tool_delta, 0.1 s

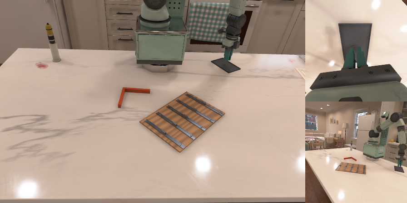R 456 601 1172, 5 100 2, 75 -5 65, 12. Camera 649, 3 62 78, 100 -4 0

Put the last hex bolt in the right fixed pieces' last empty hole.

R499501500492496471498
